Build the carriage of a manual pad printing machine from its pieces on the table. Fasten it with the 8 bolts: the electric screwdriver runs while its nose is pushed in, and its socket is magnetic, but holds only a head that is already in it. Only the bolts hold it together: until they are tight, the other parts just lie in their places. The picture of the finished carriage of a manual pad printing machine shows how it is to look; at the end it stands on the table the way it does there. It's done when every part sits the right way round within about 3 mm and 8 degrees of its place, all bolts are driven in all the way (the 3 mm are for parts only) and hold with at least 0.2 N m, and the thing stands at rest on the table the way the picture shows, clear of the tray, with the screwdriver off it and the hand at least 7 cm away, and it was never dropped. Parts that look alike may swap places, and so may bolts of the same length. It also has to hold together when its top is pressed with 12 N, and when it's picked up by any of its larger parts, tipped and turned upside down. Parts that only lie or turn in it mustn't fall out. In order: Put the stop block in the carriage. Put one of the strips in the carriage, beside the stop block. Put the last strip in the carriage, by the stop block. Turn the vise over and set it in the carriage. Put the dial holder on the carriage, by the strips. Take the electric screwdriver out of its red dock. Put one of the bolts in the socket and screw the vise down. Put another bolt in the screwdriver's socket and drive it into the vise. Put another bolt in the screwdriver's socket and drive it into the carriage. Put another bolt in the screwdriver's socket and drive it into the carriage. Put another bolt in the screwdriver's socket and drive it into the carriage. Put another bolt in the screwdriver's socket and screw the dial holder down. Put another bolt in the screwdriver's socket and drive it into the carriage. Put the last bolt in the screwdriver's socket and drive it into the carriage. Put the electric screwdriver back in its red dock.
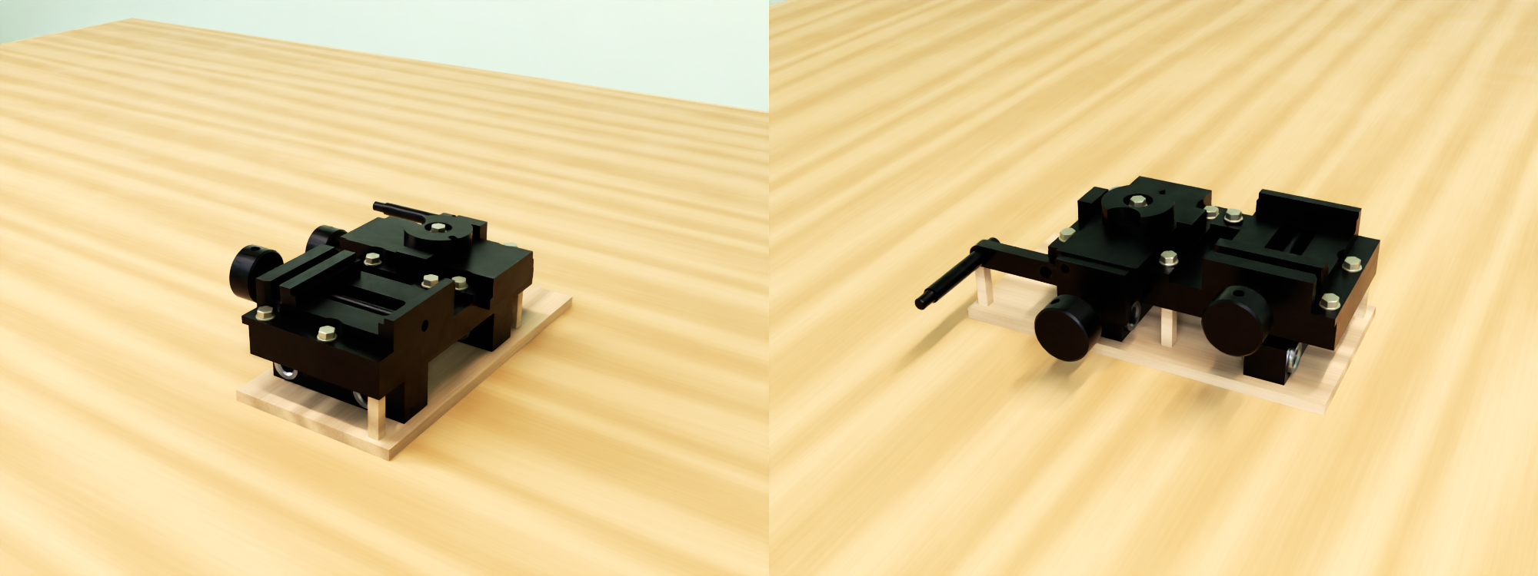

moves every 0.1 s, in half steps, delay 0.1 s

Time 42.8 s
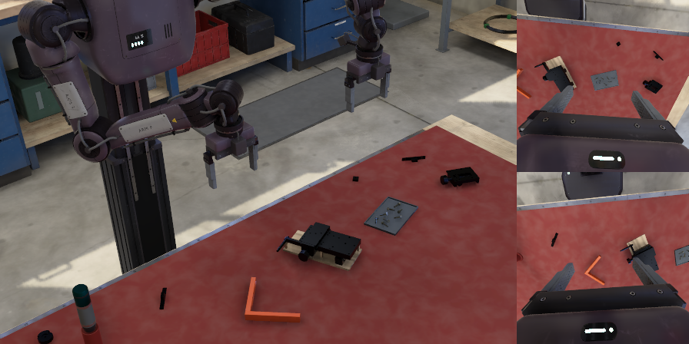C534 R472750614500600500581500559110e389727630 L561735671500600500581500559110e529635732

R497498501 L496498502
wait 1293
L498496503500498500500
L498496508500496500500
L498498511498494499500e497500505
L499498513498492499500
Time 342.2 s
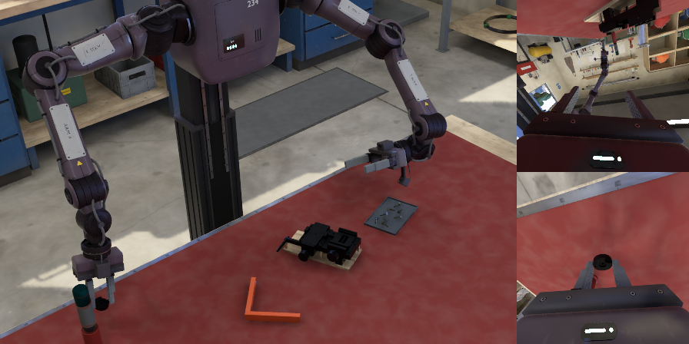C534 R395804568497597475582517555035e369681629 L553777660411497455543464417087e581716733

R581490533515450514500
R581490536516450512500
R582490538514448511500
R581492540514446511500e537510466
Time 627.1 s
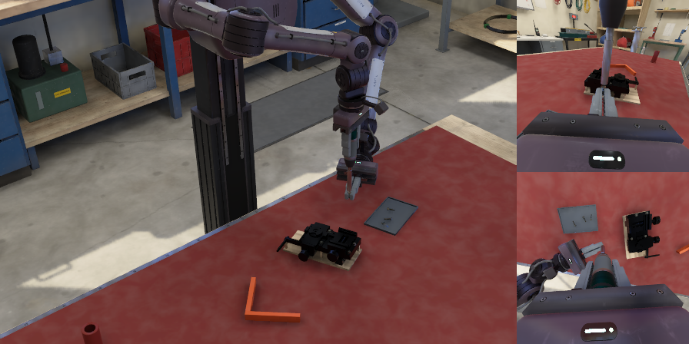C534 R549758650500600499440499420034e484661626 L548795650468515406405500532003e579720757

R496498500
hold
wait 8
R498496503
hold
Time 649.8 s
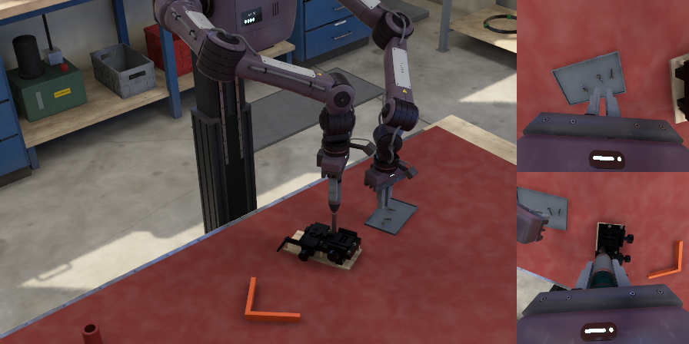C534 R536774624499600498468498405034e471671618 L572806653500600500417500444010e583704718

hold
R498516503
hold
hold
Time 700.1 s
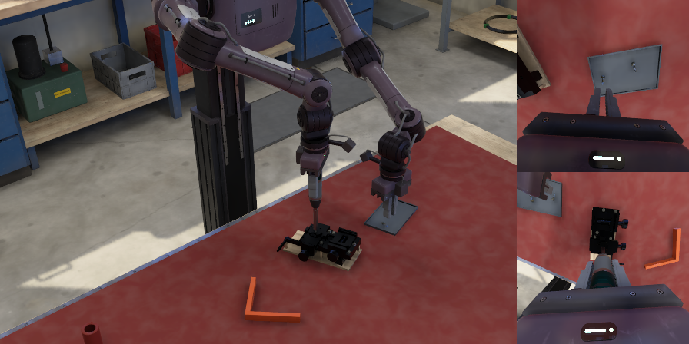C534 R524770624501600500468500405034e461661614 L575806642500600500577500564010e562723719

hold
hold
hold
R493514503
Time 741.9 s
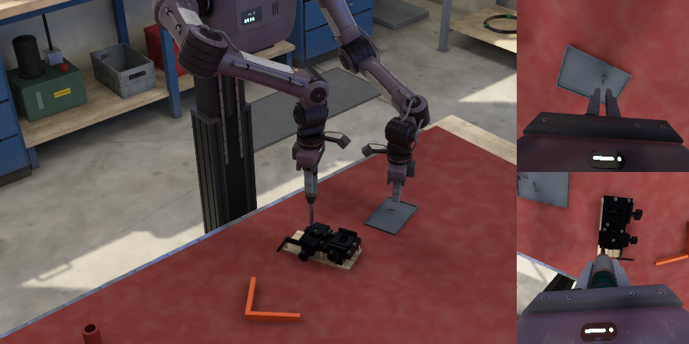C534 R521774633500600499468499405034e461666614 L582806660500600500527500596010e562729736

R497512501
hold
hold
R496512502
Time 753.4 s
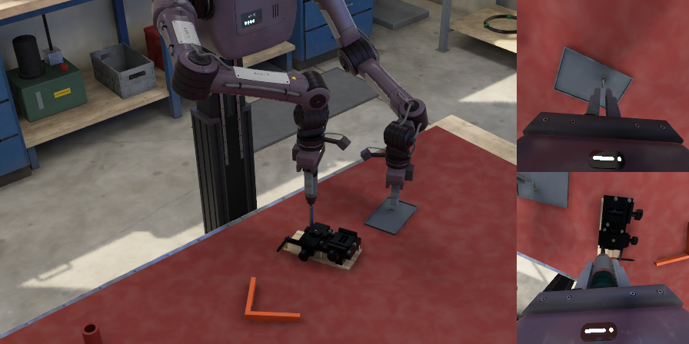C534 R521774633500600500468500405034e455678614 L581812661500600500527500596010e562730737

R500452504e506456494 L496524502
R498456508e508456495 L498516503e506494494
R497472505 L498508503
hold
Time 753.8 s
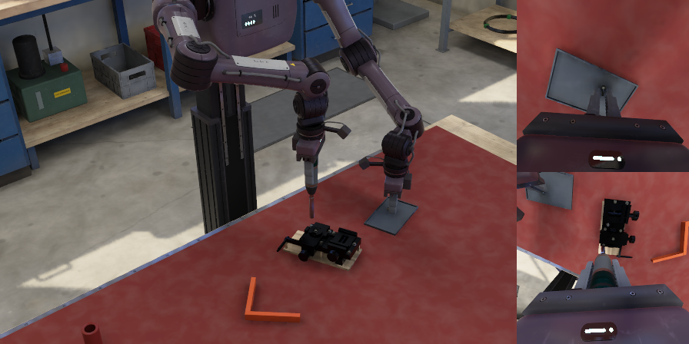C534 R522765634501600499468500405034e456670613 L581816661500600500527500596010e563729737

hold
L498502503500500500491
hold
hold
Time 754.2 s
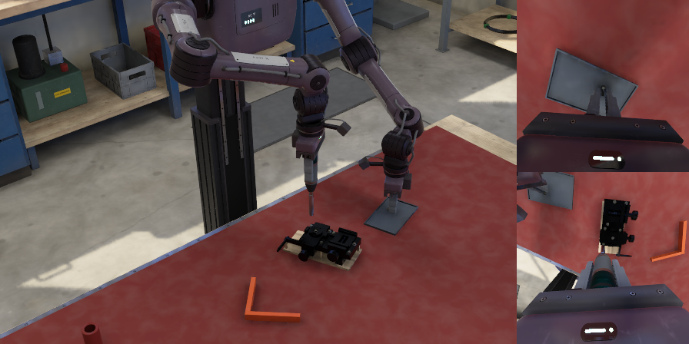C534 R522765634500600500468500405034e456670613 L581816661500600500527500596010e563729737

hold
hold
L499502502
hold
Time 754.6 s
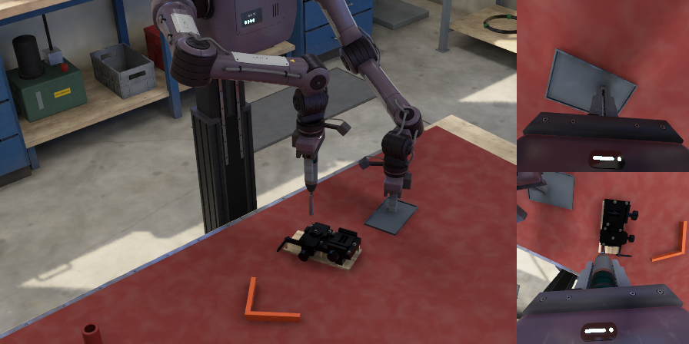C534 R522765634500600500468500405034e456670613 L581816661500600500527500596003e563729737

hold
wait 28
L497500501497498501500
L491482499493492503500
L482464496487484506500
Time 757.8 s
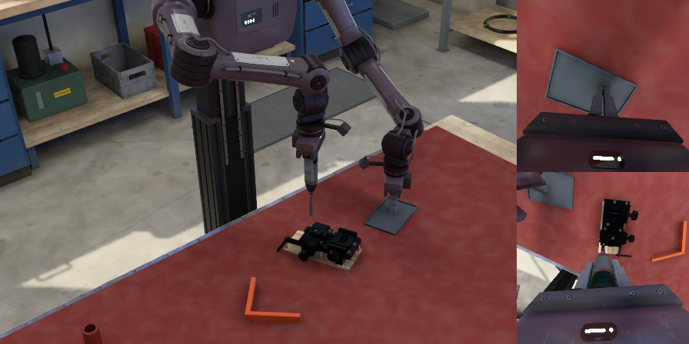C534 R522765634500600500468500405034e456670613 L580815661499600498525503597003e562730739

L471462494474470512500
L462470493462456519500
L459476494458450526500
L460478492457450532500
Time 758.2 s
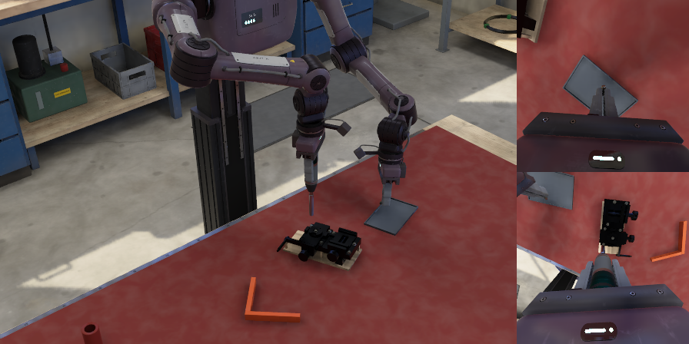C534 R521765634500600500468500405034e456670613 L573808659490595472493528596003e554735753

L462478489458450538500
L464478490461452542500e438510540
L464478490462456547500
R501496505 L466478491463458550500
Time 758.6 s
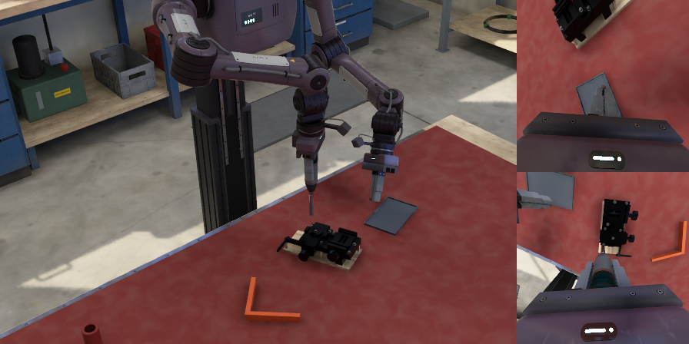C534 R522765634500600500468500405034e456670613 L565804657478576439449544574003e540737763

R521486520e534478506 L465480493465462554500
R543476533e557468514 L464480494466466556500e460504492
R562468545e574466524 L465476495466472559500
R575466553e588452537 L464476497467476562500
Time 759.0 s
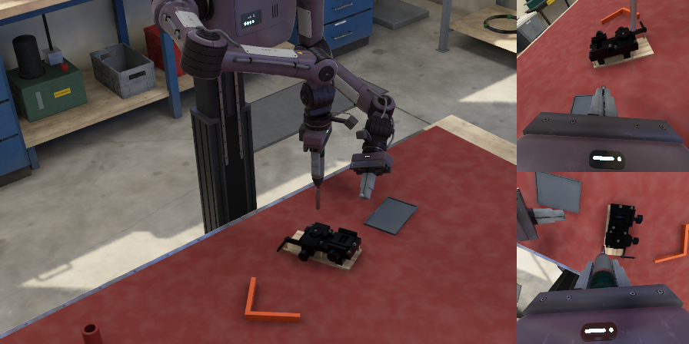C534 R530760640500600500468500405034e466664616 L557799655471546416416530545003e529738762

R575466553e586454543 L461478495470482561500
R569464549 L459476491474488554500e494510471
R551482536e550494533 L465484481483492536500
R528500519 L472492476491496518500
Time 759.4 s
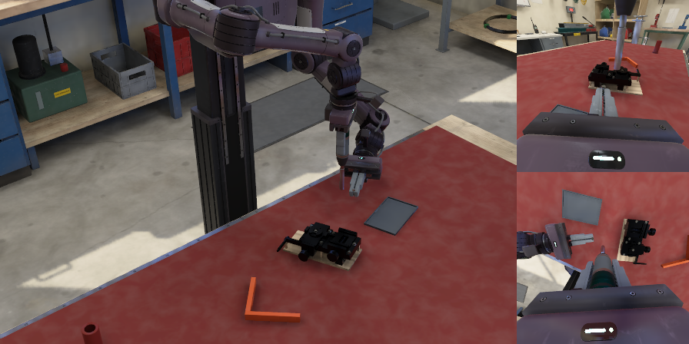C534 R545755650500600500468500405034e479658623 L550796654468519407406503533003e528738758

R513500506 L483494482497500505500
hold
hold
hold
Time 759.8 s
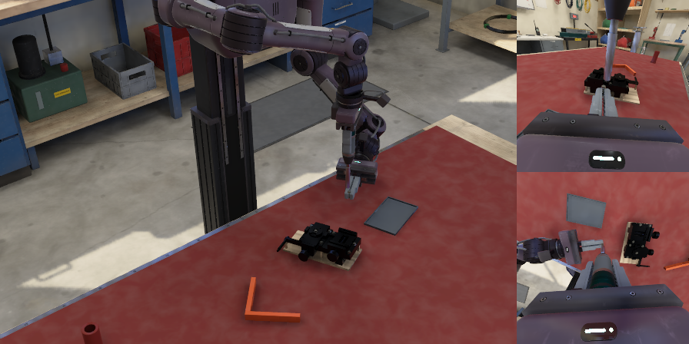C534 R547756651500600499468500405034e484659626 L548795650468515406405500532003e527738755

hold
hold
R497498501
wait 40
R499498502
R502502501500502500500
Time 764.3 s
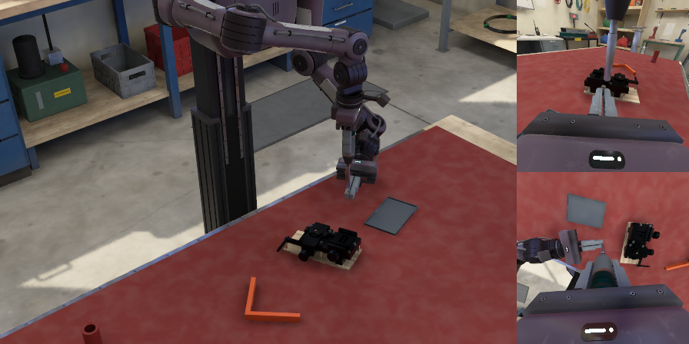C534 R547756651500600499468500405034e484659626 L548795651468515406405500532003e527738755

R504506500
R503508499500502500500
R497506501500502500500
hold
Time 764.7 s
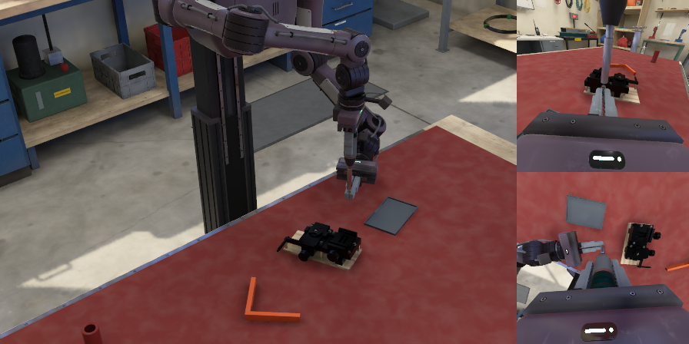C534 R549758651500600500466500406034e485660627 L548795651468515406405500532003e527738755

hold
R497496501
hold
hold
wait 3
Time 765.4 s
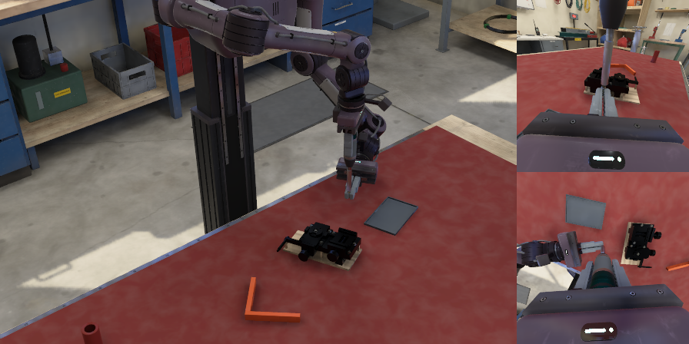C534 R548758651500600500466500406034e485660627 L548795651468515406405500532003e527738755

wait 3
R497498501
R496500502
R496502502
R496502502
R496502500
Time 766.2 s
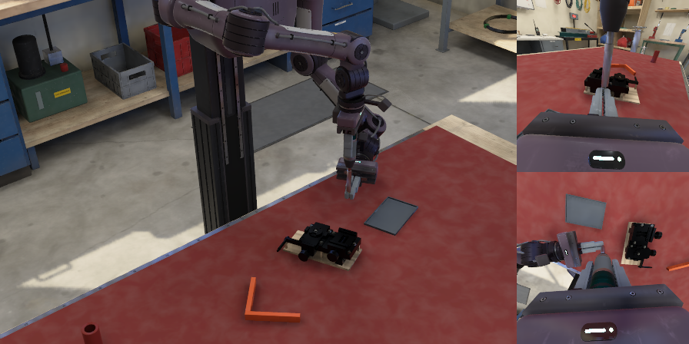C534 R548759651500600500466500406034e485661627 L548795651468515406405500532003e527738755

R496502500
R496502500500492500500
R497502501500484500500
R497502501500502500500
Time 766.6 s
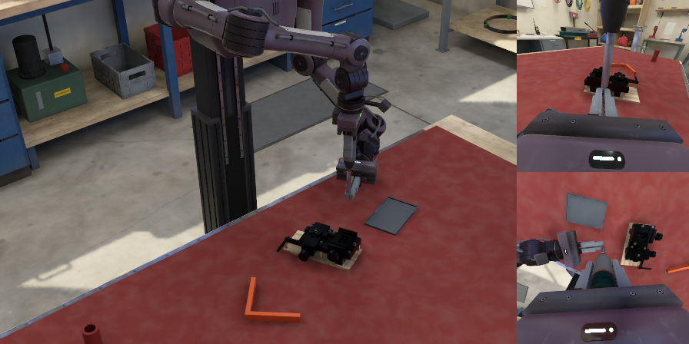C534 R548760651500600500470500405034e485661627 L548795651468516406405500532003e527738755

R498500503500526500500
R498500503500512500500
R495500504500480500500
R495500501500490500500
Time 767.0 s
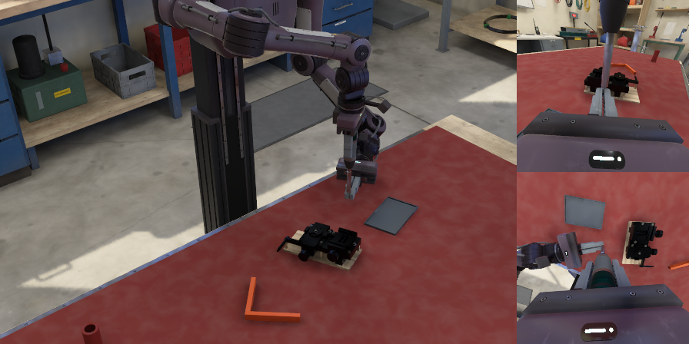C534 R548760651500600500470500405034e485661627 L548795651468516406405500532003e527738755

R495500501500520500500
R496502500500510500500
R497502498500482500500
R497500498500492500500
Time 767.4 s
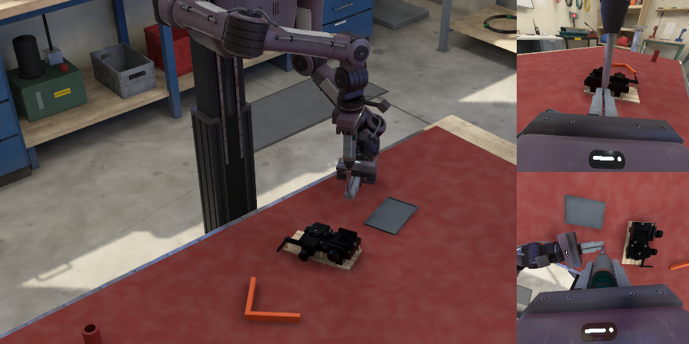C534 R548760651500600500466500406034e485662627 L548795651468516406405500532003e527738755

R497502501500520500500
hold
R496502502500496500500
R496502502498488499500
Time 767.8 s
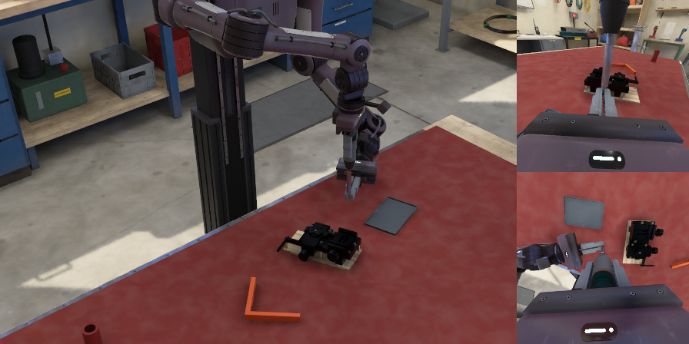C534 R548760651500600500464500407034e484662626 L548795651468516406405500532003e527738755

L497494501
hold
hold
hold
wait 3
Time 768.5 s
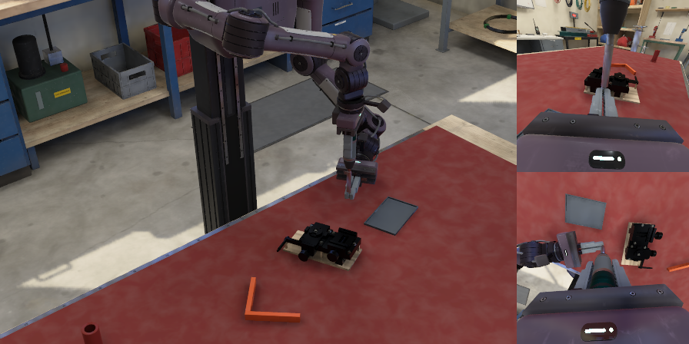C534 R548760651500600499466500406034e485661627 L548795651468516406405500532003e527738755

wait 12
R497496501
R499492502
hold
hold
R499502502
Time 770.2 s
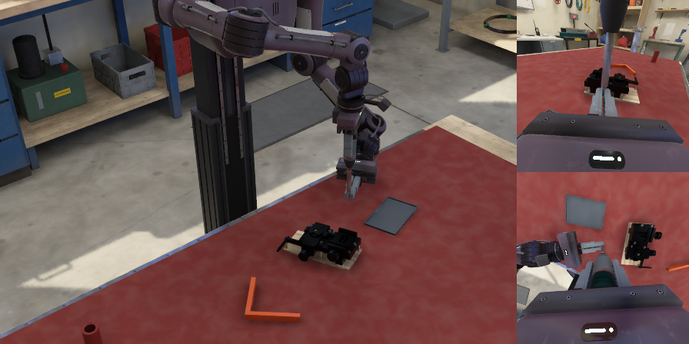C534 R548759651500600499466499406034e485661627 L548795651468515406405500532003e527738755

R499504502
R497504501500494500500
R497500501500484500500
R497498501500500500500
